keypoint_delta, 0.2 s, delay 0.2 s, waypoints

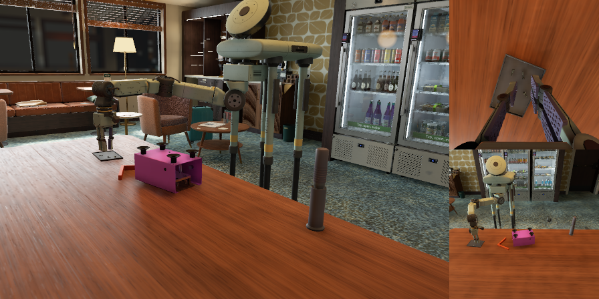R -504 363 1496, 0 100 0, -58 0 -81, 26. Base. Camera 419, 1 24 97, 100 -2 0

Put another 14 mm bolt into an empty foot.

R499502501499501500499501500 B500500500
